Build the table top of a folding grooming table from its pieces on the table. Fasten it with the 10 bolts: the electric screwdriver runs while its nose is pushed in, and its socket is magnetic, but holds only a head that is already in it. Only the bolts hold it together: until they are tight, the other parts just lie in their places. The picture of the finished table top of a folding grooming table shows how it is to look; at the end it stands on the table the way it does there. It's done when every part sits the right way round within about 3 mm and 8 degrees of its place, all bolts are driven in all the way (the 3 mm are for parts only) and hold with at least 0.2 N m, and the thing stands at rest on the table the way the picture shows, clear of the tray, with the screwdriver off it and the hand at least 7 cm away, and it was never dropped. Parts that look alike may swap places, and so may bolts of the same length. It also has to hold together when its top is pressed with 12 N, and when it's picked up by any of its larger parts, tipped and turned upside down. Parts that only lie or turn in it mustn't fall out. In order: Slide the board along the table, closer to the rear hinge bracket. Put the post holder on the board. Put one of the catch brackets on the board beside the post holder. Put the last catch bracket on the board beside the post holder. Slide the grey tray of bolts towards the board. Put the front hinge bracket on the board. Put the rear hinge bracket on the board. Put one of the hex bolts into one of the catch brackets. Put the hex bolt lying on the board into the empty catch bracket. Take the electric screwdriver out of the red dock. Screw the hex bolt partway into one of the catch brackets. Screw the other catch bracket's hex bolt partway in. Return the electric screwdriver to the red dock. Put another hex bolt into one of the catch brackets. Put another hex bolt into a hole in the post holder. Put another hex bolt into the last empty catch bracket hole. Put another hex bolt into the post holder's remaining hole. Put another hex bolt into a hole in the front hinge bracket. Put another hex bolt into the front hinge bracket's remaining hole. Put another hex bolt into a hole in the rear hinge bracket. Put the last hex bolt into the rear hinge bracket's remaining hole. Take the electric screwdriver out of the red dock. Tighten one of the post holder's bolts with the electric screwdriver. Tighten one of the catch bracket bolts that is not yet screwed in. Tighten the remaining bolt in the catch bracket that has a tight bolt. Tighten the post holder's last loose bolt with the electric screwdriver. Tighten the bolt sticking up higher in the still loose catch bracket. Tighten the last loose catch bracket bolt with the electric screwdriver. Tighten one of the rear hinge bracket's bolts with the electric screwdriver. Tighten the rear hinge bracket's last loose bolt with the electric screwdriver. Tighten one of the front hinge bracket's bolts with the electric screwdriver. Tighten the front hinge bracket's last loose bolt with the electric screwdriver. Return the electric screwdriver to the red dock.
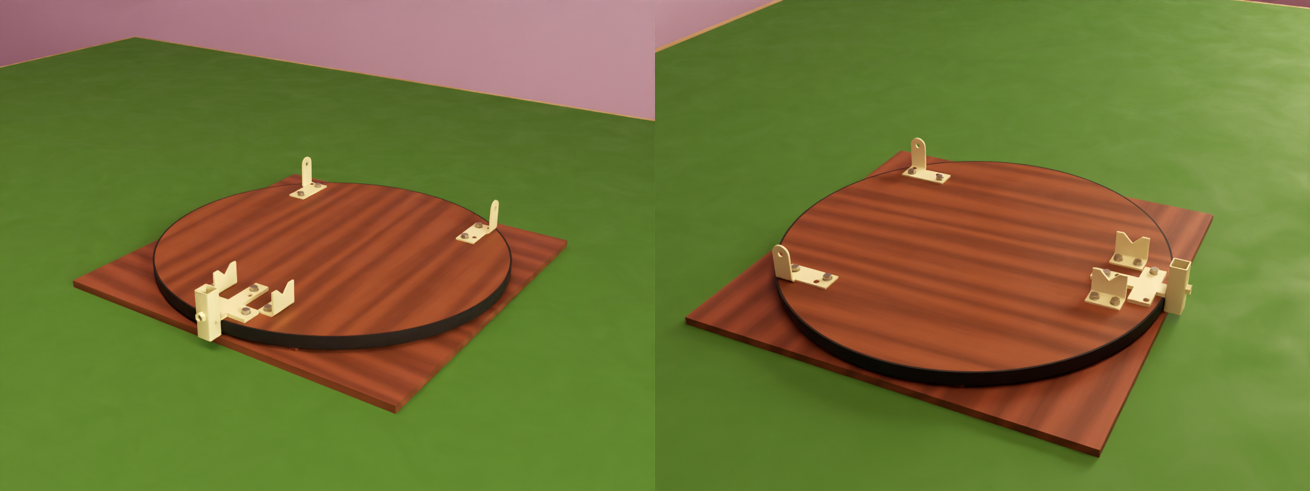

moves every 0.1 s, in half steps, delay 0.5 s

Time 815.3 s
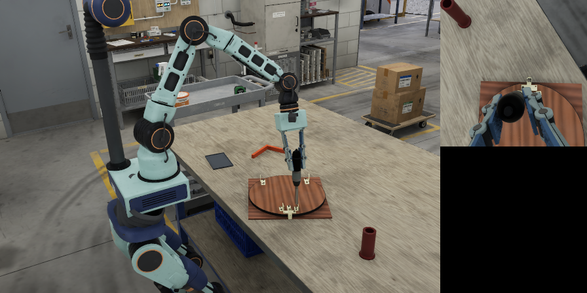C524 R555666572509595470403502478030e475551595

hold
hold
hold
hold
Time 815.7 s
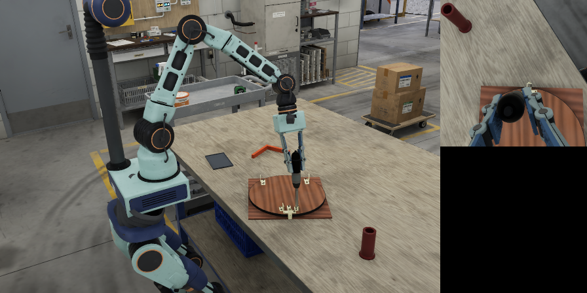C524 R555666570510594469403503478030e474550594

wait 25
R499498508
R499502512
R499512510
R500518504
R500514502
R500508502
R498506500
R498506500
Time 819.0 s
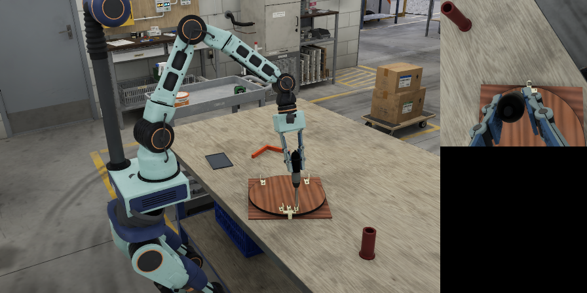C524 R555666571510594469403503478030e474550595

R500504500
R500504500
R500504500
R500506500500500498500
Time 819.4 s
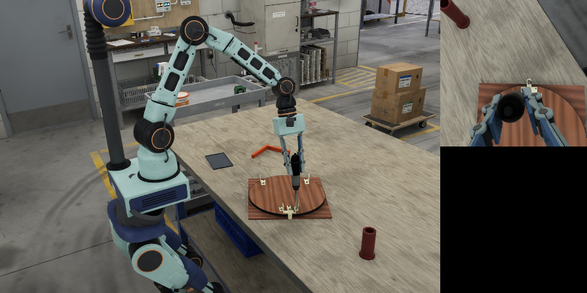C524 R555669572510594469403503478030e475552596

R500508500
R500508500
R500510500
R500510500
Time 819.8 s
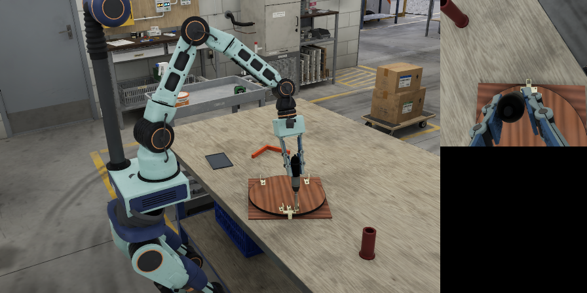C524 R554671572510594469403503478030e476552596

R500510500
hold
hold
hold
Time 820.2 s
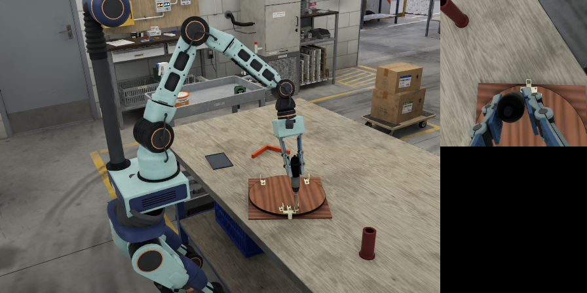C524 R554671572511594469403504478030e476552596

R500508500
hold
hold
hold
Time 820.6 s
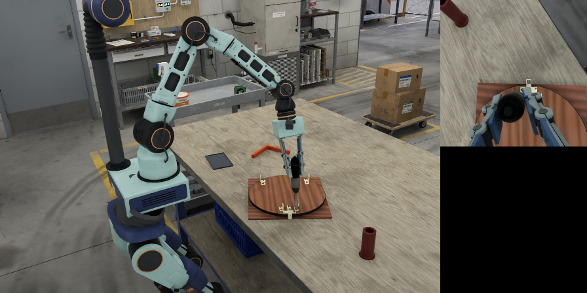C524 R554672572511594469403504478030e476552596

hold
hold
hold
hold
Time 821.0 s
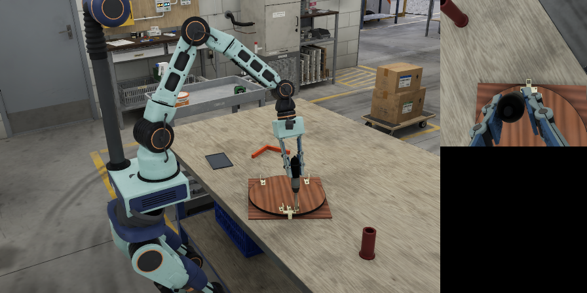C524 R554672572511594469403504478030e476552597

hold
hold
hold
hold
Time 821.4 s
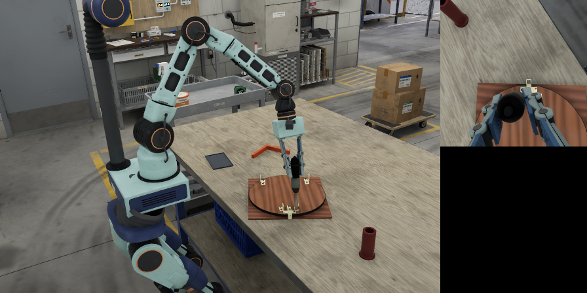C524 R554672572511594469403504477030e476552597

hold
hold
hold
hold
hold
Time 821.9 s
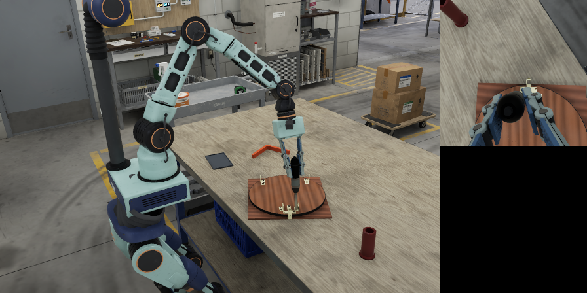C524 R554672572511594469403504478030e476552596

hold
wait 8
R500506500
R500504500
R500500500
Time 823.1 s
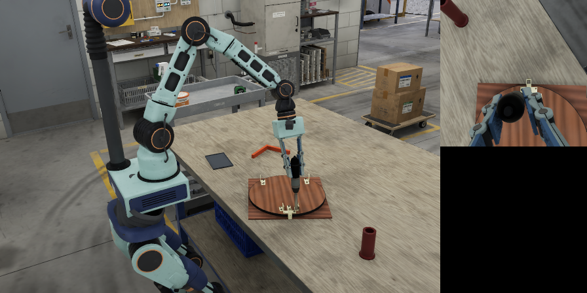C524 R554672572511594469403504478030e476552596

R500498500
R500496500
R500496500
R500494500
R500492500
R500490500
R500490500
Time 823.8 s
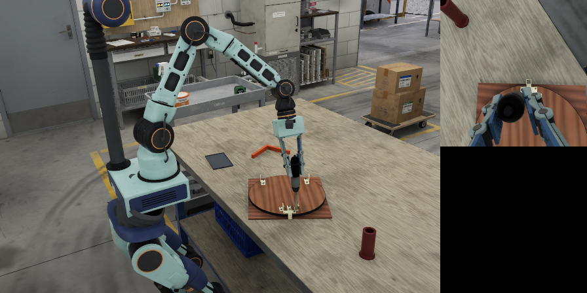C524 R554671572511594469403504478030e476552596

hold
hold
R500498502
hold
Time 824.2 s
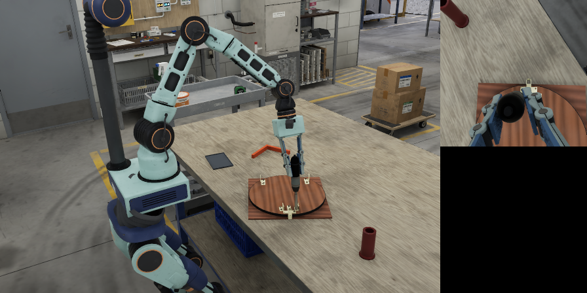C524 R554670572511594469403504478030e476552596

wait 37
R500496500
R500492500
R500486500
R496478502500500502500
R490478503
R484488507502500504500
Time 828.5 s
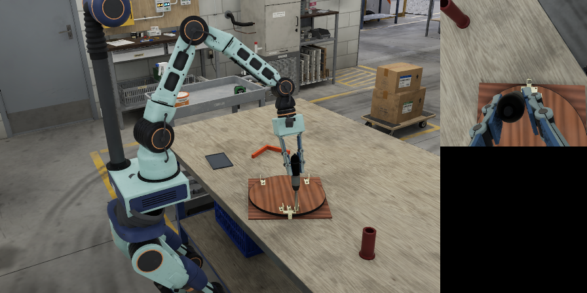C524 R554670572511594469403504478030e475551596

R479498509502500506500
R485500509500500506500
R492500505
R496498502
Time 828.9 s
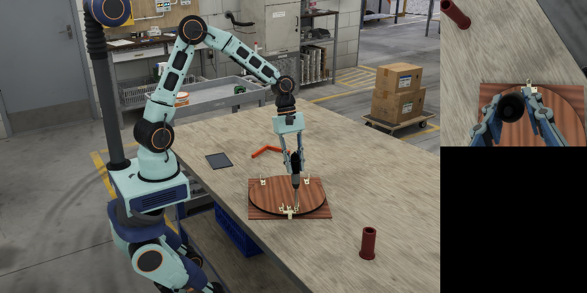C524 R554667572511594469403503478030e474551595

R498498500
hold
hold
hold
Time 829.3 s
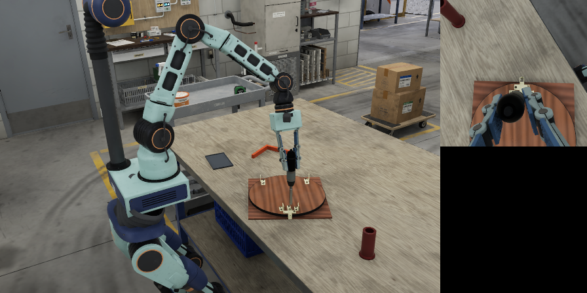C524 R551666574507595470403500477030e472550595

hold
hold
hold
hold
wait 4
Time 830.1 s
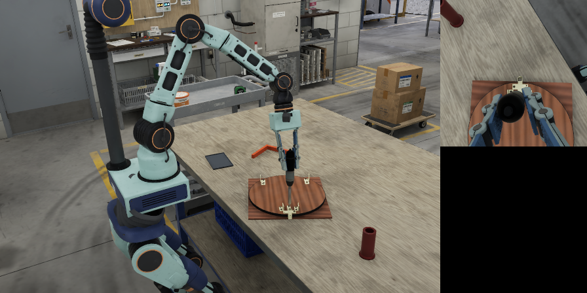C524 R550666574507595469403500477030e472550595

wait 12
R500498504
R499498510
R499504512
R499512510
R498514506
R498512502
R500508500
R500504500
R500506500
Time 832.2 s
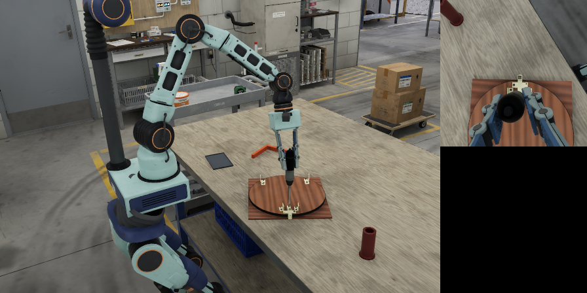C524 R550666575507595469403500478030e472550595

R498508500
R500510500
R500510500
R500510500
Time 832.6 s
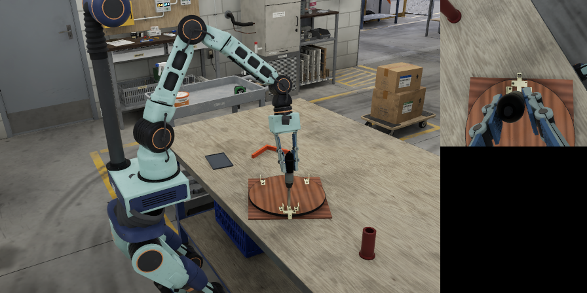C524 R550669576507595469403500478030e473551596

R500510500
R498510500
R500512500
R500512500
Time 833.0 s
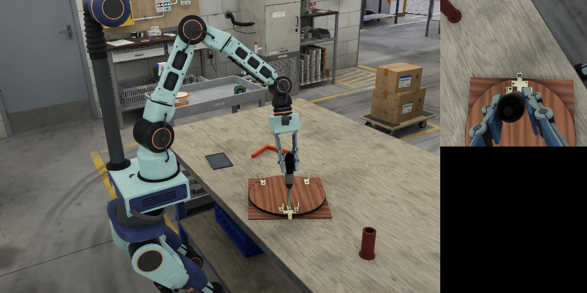C524 R550670576507595469403500477030e474551597

R500512500
hold
hold
hold
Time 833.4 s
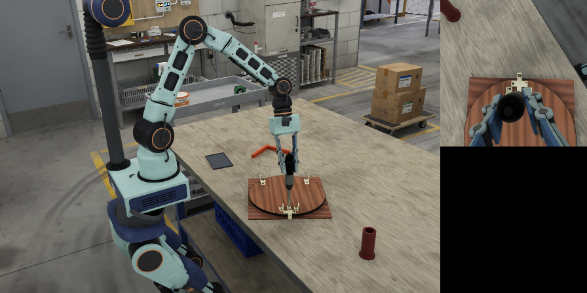C524 R550671576507595469403500477030e474551597

hold
hold
hold
hold
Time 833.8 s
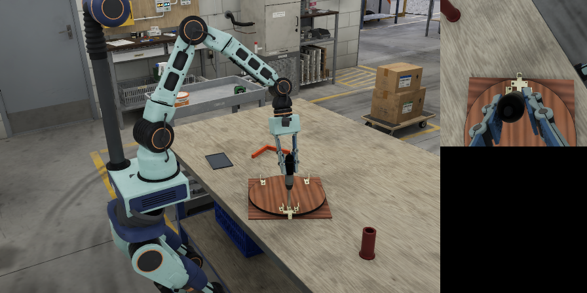C524 R550671576507595469403500477030e475552597

hold
hold
hold
hold
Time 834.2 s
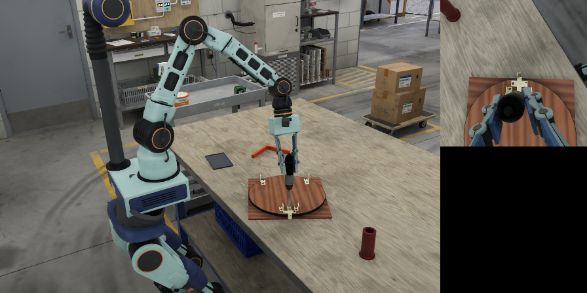C524 R550671576507595469403500477030e475552597

hold
hold
hold
hold
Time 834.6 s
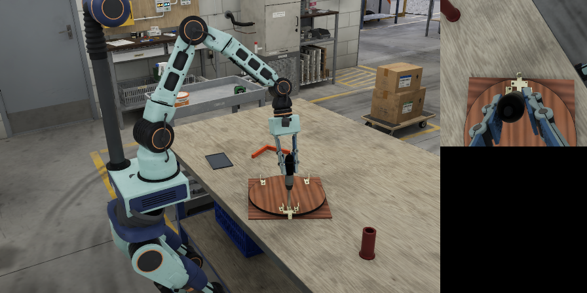C524 R550671576507595469403500477030e475552597

hold
hold
hold
hold
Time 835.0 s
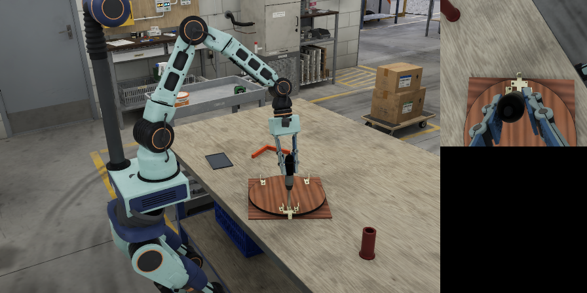C524 R550671576507595469403500477030e475552597

hold
hold
hold
hold
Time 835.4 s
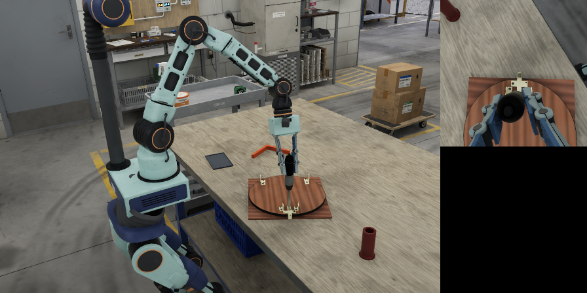C524 R550671576507595469403500477030e475552597

hold
hold
hold
hold
